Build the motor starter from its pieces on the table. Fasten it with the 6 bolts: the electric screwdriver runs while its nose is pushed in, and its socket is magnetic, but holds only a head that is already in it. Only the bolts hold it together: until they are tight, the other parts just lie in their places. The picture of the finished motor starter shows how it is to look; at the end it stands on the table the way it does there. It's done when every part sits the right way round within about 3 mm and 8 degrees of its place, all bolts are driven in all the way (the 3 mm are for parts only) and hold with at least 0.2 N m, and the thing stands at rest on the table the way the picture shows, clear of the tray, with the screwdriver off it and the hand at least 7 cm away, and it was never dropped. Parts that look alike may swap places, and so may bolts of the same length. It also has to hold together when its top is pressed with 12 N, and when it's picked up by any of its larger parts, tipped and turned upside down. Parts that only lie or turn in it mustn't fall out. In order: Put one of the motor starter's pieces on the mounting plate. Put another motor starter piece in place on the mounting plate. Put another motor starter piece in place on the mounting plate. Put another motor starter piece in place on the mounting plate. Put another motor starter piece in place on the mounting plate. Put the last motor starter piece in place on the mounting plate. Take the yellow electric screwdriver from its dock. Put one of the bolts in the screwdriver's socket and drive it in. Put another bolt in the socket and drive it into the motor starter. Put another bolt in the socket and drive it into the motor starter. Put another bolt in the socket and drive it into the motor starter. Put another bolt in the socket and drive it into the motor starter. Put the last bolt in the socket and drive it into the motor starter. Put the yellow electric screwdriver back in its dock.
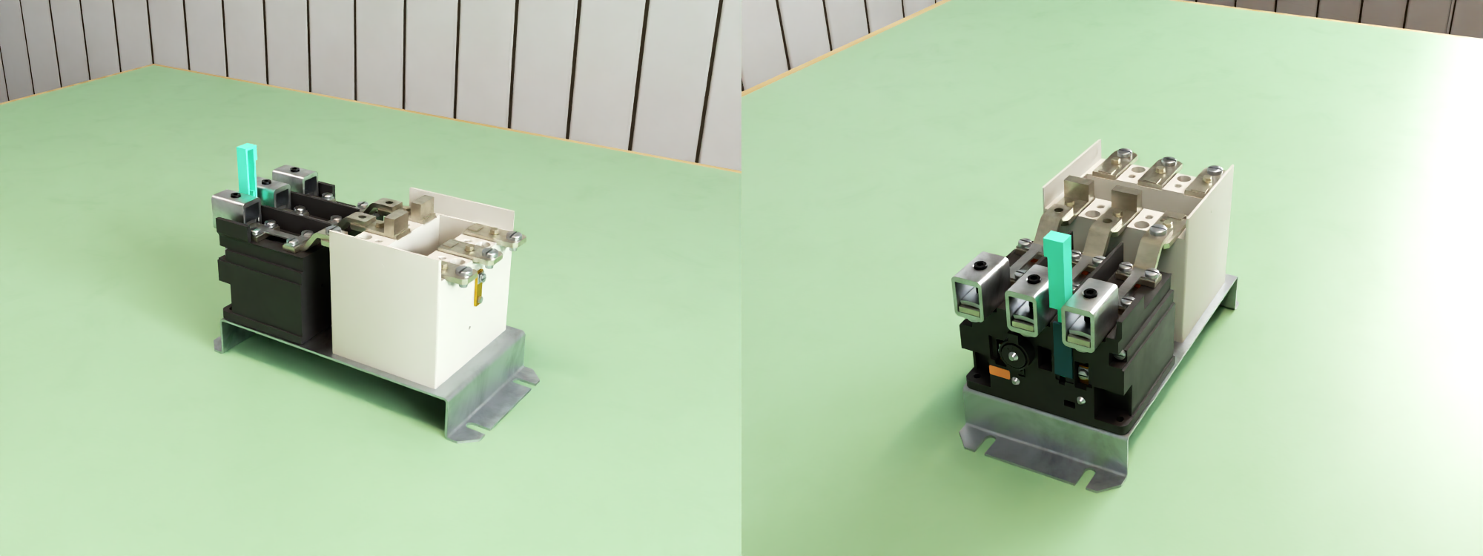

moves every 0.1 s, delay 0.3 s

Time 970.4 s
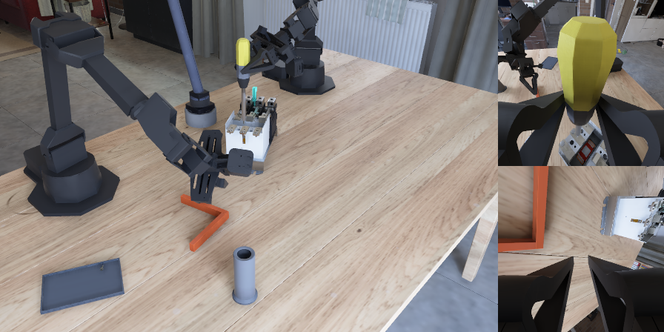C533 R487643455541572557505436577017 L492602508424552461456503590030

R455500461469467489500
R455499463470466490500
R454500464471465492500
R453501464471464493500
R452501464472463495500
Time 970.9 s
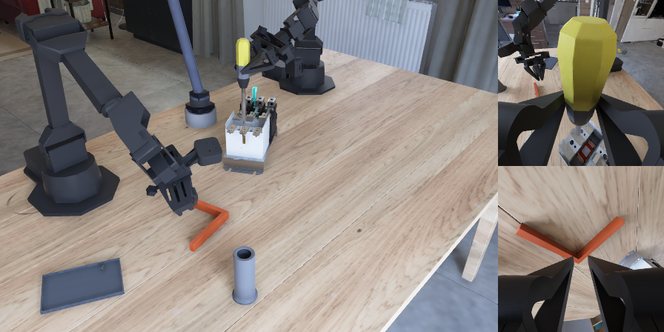C533 R469648441532585542458473587017 L492602508424552461456503590030

R451501465473462497500
R450501464475462499500
R449500463476461501500
R449499464478461503500
R451500466480461504500
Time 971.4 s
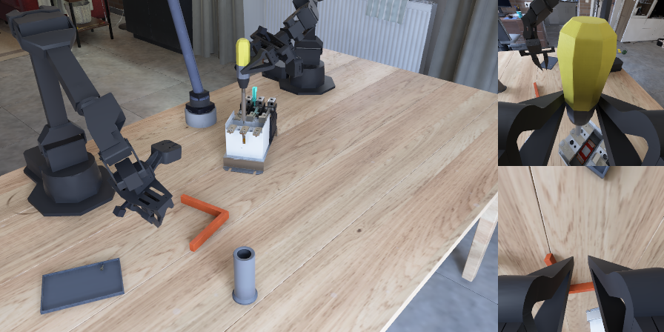C533 R449652427519596522415505552017 L492602508424552461456503590030

R455507470484465506500
R462513475488470506500
R472517481492478505500
R481519487495486504500
R489518492
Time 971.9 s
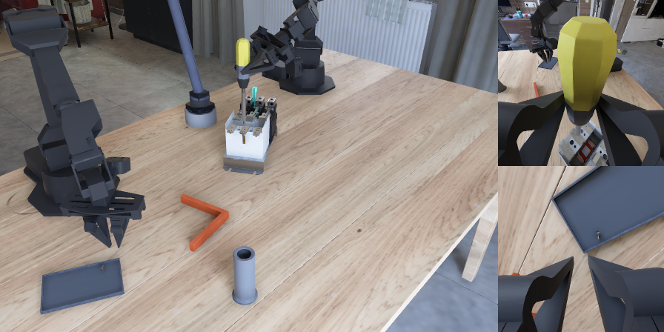C533 R431656415505600506400505501017 L492602508424552461456503590030

R494514496
R497509498
hold
hold
hold
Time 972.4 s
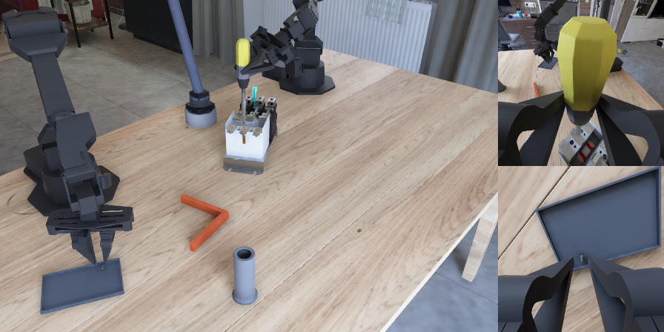C533 R426662411502600502401502489017 L492602508424552461456503590030

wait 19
R499500499499499500500
hold
hold
hold
hold
hold
hold
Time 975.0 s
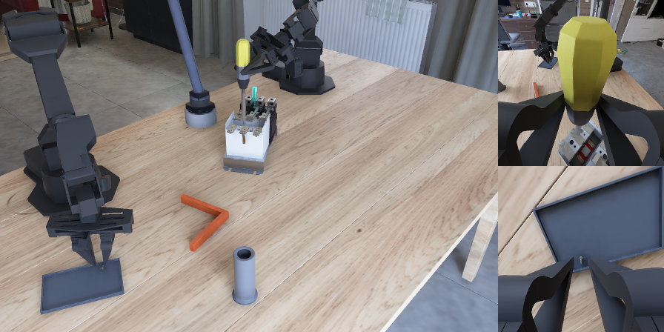C533 R426662411501600502401502489017 L492603508424552461456503590030

hold
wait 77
R500499499499500500503 L500487501
R500501499 L502491501
R499504500500501499497 L504494500
R499506500 L504494500
